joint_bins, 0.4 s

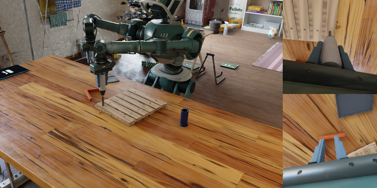R joints 116 69 -105 117 -77 94 -14, 386 -301 944, 0 1 -100, -88 47 1, 23. L joints 101 -8 -100 43 -76 90 -55, 562 -45 923, 1 1 -100, 97 -25 0, 37. Torso joints 295. Base. Camera 1589 964 1592, -72 -52 -45, -59 80 2

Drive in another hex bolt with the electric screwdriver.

128 128 128 128 128 128 128 53 135 149 131 143 129 133 123 1 128 128 128 128
